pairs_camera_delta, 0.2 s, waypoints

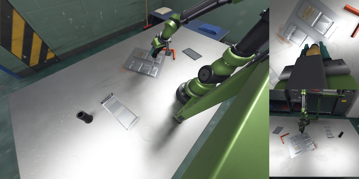R 136 -254 607, -15 15 98, 91 -37 20, 37. Camera 531, 0 -52 -85

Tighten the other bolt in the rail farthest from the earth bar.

position x=+0 y=+1 z=-1 rotation rx=+0.1 ry=-0.1 rz=+0.2 grip=-10
